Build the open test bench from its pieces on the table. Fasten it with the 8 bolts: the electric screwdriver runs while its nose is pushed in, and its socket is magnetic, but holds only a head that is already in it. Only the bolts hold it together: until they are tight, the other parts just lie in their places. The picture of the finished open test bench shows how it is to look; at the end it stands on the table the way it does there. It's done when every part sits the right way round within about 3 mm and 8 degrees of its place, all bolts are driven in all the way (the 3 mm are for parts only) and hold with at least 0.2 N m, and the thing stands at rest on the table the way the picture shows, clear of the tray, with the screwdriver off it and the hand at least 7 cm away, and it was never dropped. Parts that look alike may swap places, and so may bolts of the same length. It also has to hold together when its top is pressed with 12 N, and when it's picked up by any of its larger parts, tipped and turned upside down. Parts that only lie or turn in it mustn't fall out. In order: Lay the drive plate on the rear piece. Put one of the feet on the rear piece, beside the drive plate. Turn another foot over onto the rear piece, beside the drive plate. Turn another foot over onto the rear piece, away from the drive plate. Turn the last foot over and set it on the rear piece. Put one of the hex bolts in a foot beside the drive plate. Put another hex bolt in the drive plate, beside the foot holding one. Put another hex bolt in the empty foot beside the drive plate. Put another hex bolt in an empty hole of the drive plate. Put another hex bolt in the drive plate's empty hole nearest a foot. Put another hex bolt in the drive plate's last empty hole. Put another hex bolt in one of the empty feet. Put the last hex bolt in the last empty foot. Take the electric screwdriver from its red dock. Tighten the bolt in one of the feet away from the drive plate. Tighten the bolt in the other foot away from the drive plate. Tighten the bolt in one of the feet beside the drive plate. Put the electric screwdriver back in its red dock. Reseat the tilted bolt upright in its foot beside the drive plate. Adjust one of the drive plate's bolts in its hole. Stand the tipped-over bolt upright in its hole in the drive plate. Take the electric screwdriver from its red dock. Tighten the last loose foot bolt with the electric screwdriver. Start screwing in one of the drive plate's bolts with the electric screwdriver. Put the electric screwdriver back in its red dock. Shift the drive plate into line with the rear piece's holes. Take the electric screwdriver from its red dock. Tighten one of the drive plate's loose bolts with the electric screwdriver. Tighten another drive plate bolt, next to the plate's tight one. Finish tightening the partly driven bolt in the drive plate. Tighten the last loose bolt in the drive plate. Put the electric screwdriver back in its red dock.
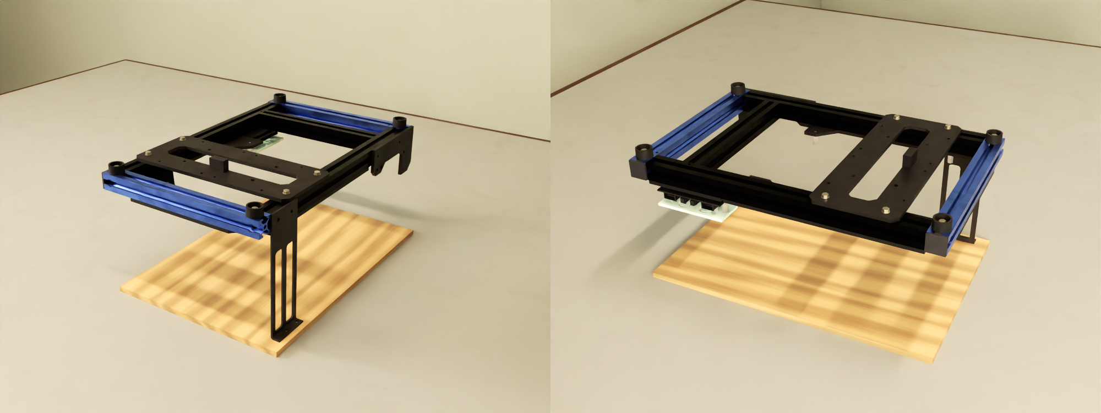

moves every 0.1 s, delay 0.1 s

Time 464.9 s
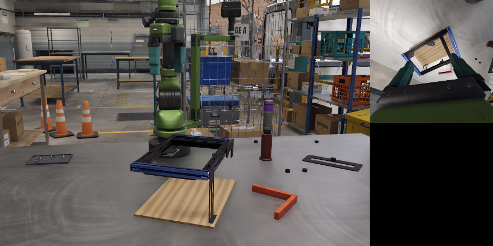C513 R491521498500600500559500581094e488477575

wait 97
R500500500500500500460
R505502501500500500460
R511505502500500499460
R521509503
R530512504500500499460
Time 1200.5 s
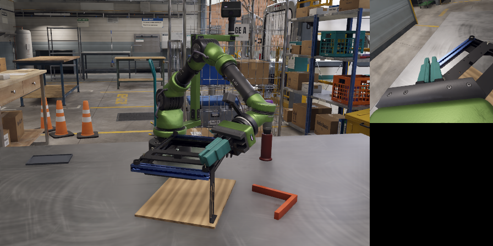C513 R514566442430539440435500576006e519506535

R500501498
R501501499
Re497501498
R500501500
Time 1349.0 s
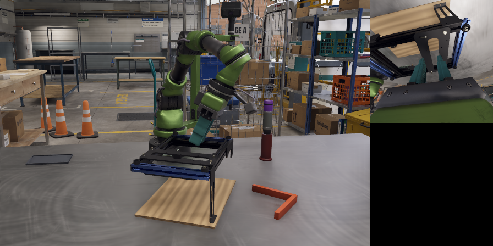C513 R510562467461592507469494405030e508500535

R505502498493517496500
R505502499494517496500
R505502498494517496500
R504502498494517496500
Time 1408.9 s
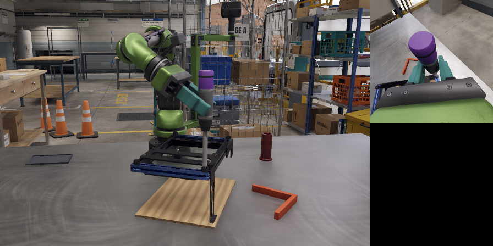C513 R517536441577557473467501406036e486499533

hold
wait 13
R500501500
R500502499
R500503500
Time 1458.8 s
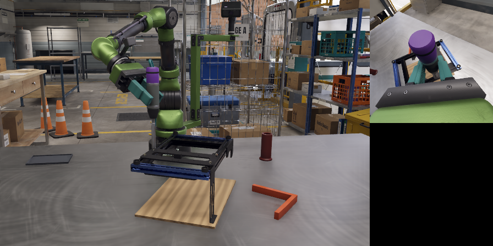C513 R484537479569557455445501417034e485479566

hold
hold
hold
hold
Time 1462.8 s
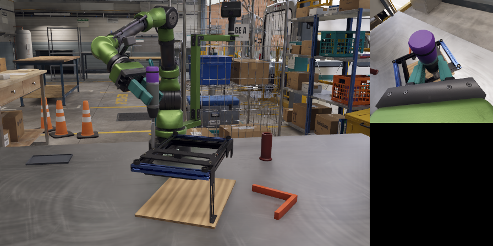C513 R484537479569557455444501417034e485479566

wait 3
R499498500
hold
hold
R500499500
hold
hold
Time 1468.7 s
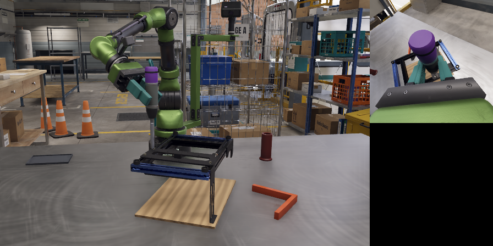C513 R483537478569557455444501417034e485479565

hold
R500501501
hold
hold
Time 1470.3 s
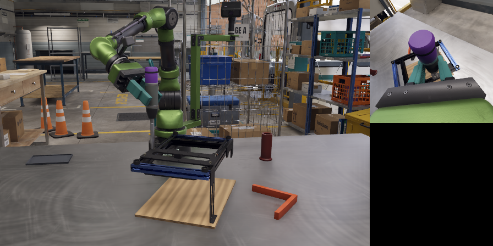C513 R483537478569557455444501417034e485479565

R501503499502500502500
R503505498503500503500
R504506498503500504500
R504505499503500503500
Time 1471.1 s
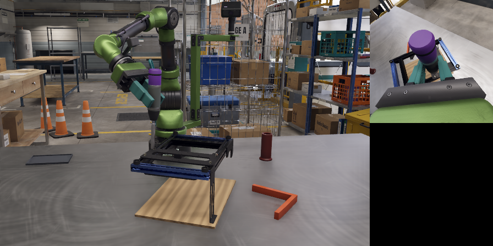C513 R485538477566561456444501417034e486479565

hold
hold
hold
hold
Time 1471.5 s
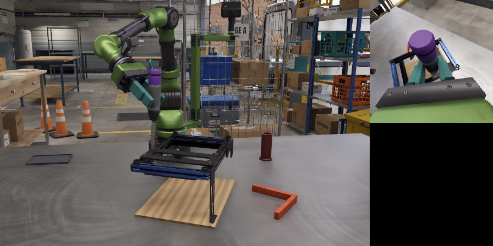C513 R485538477566561456444500417034e486479565

hold
hold
hold
hold
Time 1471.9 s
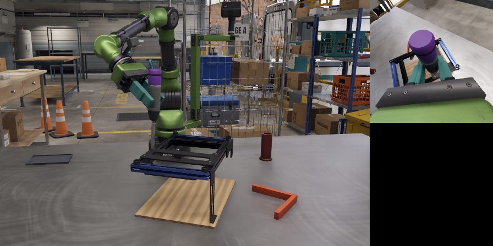C513 R485539477566561456444500417034e486479565

hold
R500507501
R499507502501500500500
R498507502501500499500
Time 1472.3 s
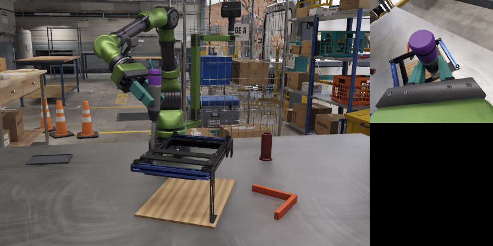C513 R484539477566561456444500417034e485479565

R497507502501500498500
R497507503
R498507503501499499500
R498507503
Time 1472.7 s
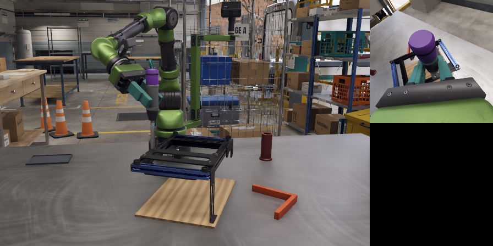C513 R483538477568557455444501417034e485479564

R499506502502500500500
hold
R501503500
hold
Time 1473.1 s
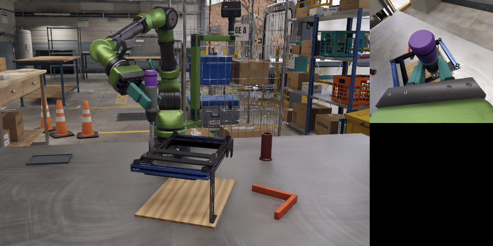C513 R483539478568557455444501417034e485480564

hold
hold
hold
hold
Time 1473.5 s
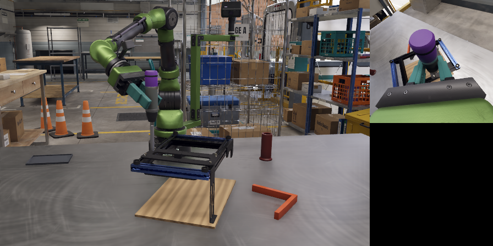C513 R483539478568557454444501417033e485480564

hold
hold
R500505501
R500506501
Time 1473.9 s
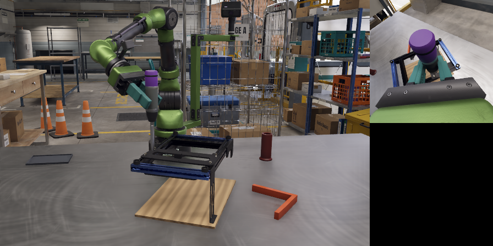C513 R483539478569557455444501417033e485480564

hold
hold
R500506501
hold
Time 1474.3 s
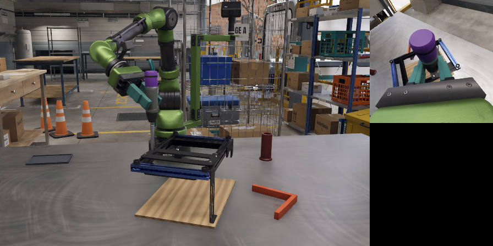C513 R483540478569557455444501417033e485480564

R500506501
hold
hold
hold
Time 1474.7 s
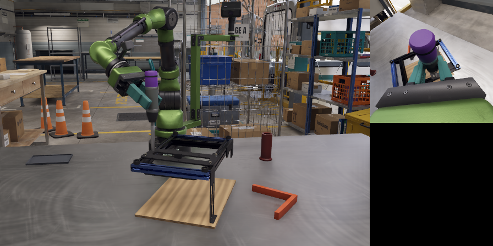C513 R483540478569556454444501417033e484480564

hold
hold
hold
R500506501
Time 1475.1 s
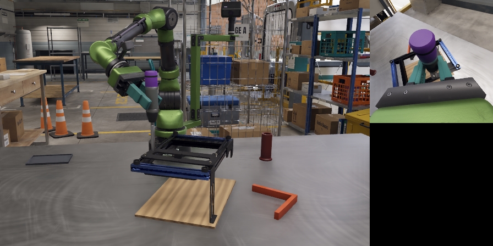C513 R483540478569556454444501417033e484480564

hold
hold
R499507501
R500507501
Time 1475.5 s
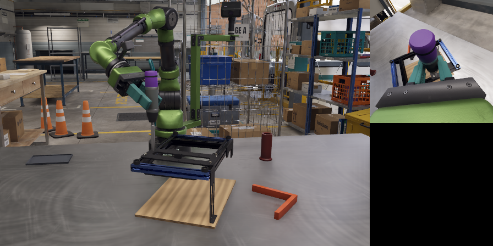C513 R483540478569556454444501417033e484480564

hold
hold
hold
hold
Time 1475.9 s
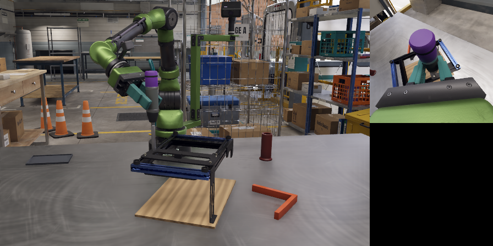C513 R483540478569556454444501417033e484480564

hold
hold
hold
hold
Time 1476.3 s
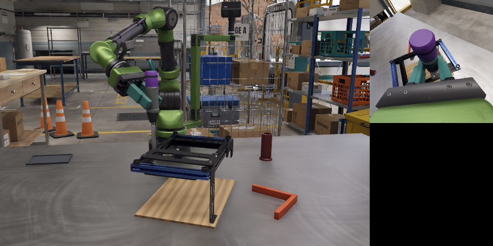C513 R483540478569556454444501417033e484480564

hold
hold
R500506501
hold
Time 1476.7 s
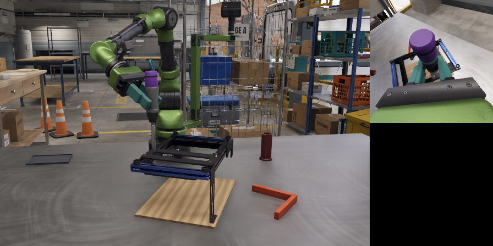C513 R483540478569556454444501417033e484480564

hold
hold
hold
hold
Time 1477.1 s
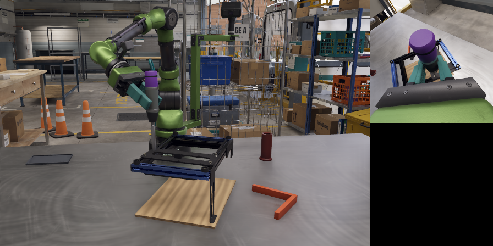C513 R483540478569556454444501417033e484480564

hold
hold
hold
hold
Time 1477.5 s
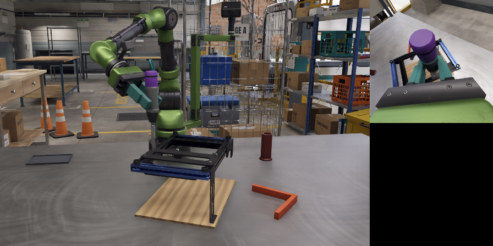C513 R483540478569556454444501417033e484480564

hold
R500507501
hold
hold
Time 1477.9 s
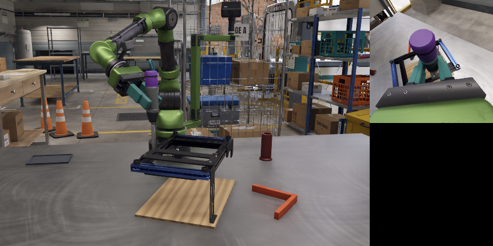C513 R483540478569556454444501417033e484480564

R500506501
hold
hold
hold
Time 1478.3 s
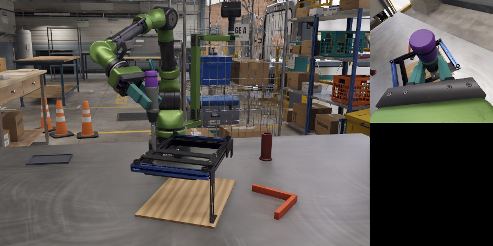C513 R483540478569556455444501417033e484480564

hold
hold
hold
hold
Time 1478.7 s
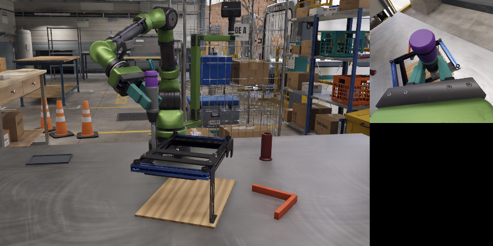C513 R483540478569556455444501417033e485480564

hold
R500507501
hold
hold
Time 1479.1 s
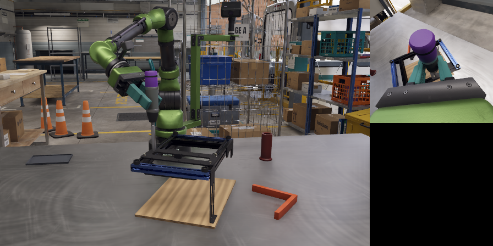C513 R483540478569556454444501417033e484480564

hold
hold
hold
hold
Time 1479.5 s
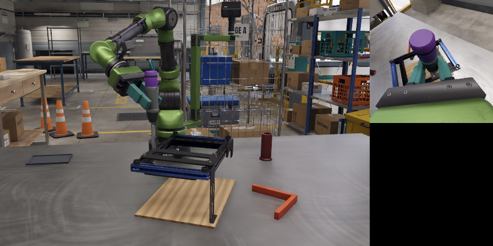C513 R483540478569556454444501417033e484480564

hold
hold
hold
hold
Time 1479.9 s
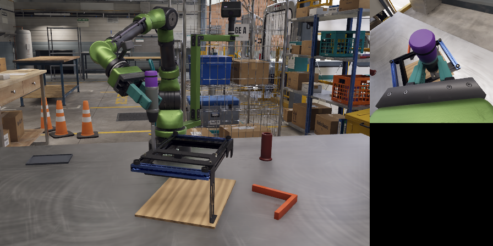C513 R483540478569556454444501417033e485480564

hold
hold
hold
hold
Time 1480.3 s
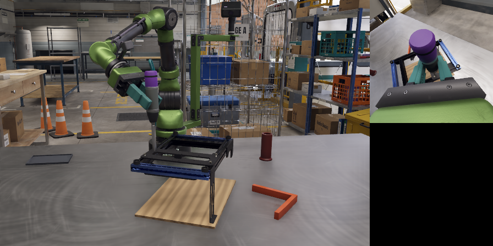C513 R483540478569556454444501417033e484480563

hold
hold
hold
hold
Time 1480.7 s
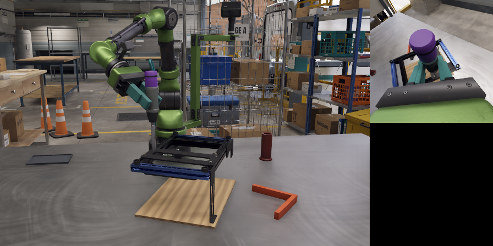C513 R483540478569556454444501417033e484480564

hold
hold
hold
hold
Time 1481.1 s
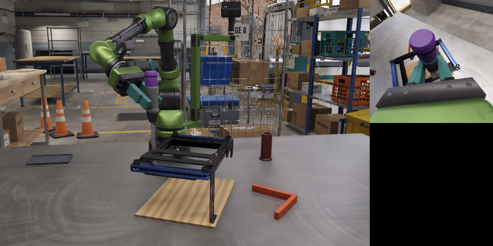C513 R483540478569556454444501417033e484480564

hold
hold
hold
hold
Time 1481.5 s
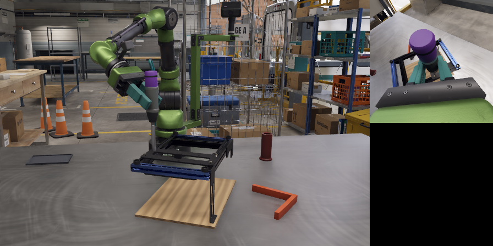C513 R483540478569556454444501417033e484480564

hold
hold
hold
hold
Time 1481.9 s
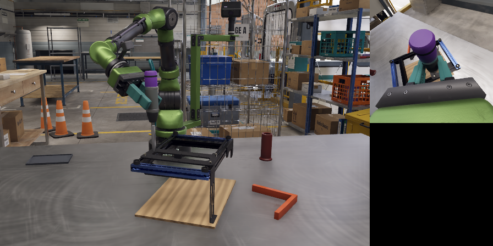C513 R483540478569556454444501417033e484480564

hold
hold
hold
R501505500
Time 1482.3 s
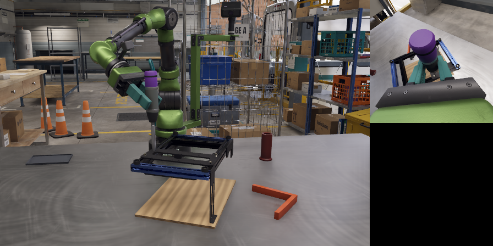C513 R483540478569556454444501417033e485480564

R501503499
R501500499
R501496499
R500494500
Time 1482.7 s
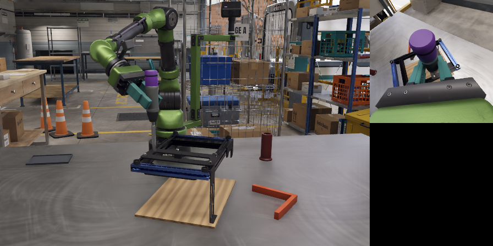C513 R483539477569557455444502417033e485480563

R500493500
R501492500500500500500
R500495500
hold
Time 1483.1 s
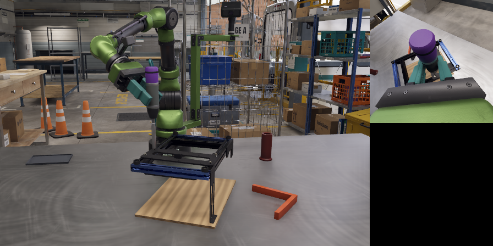C513 R483537477568558456444502417033e485480564

hold
hold
hold
hold
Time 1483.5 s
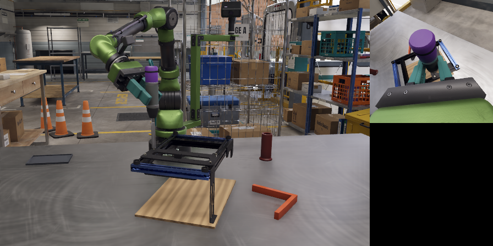C513 R483537477568558456444502417033e485479564

hold
hold
hold
hold
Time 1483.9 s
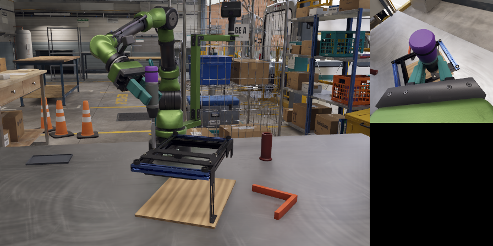C513 R483537477568558456444502417033e485479564

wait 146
R500499500
R501498500
R501496499
R500495499
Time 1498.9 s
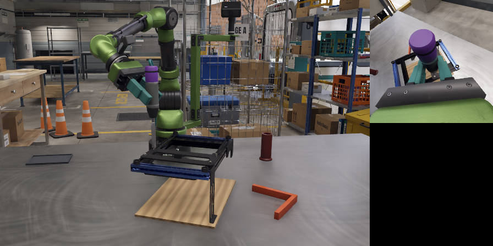C513 R483537477568558456444502417033e485479565

R500494499
R500492500
R504490503500498500500
R512489508500495500500
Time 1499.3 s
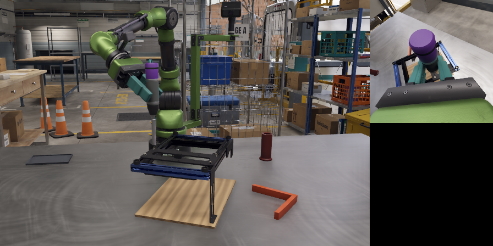C513 R483534477568558456444502417033e485479565

R522491514500491499500
R533497522500487499500
R542502528500483500500
R545504530500482500500
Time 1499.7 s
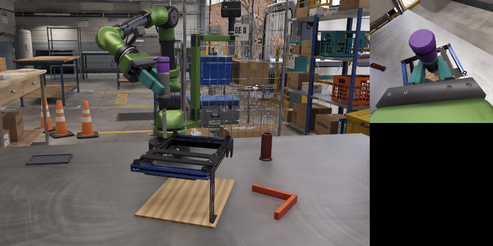C513 R493531483574558465456502410033e486478570

R546503531500482499500
R545503533500482499500
R543504534500481500500
R543504534500481500500
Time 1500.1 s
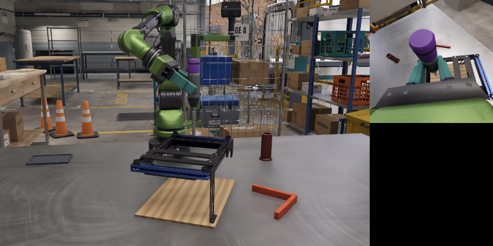C513 R513533497580558486482502402033e487477577

R542504534501482500500
R540504535500482500500
R538505537500482500500
R537505538500482500500
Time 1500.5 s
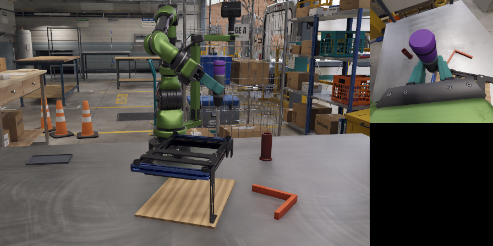C513 R531535513581558509510502401033e487476581

R538503538500482499500
R539502539500482499500
R539502539500482500500
R536502538500482500500
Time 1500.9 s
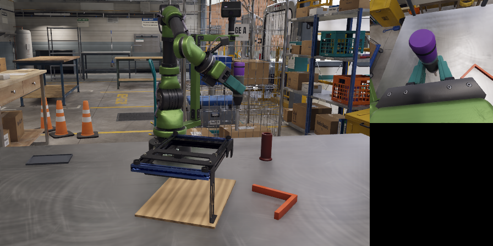C513 R548537530575558531537502407033e488476583

R533502536500482499500
R532502535500482499500
R531502536499482500500
R531502538499483500500
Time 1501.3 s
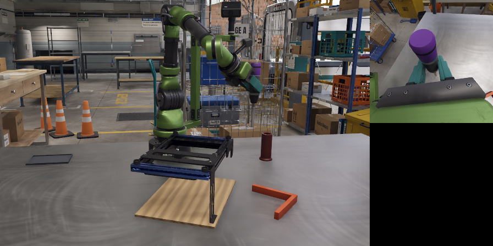C513 R564538547564558551562501421033e492476581

R529503537500484499500
R524506533500485499500
R518509526500489499500
R511511515500494500500
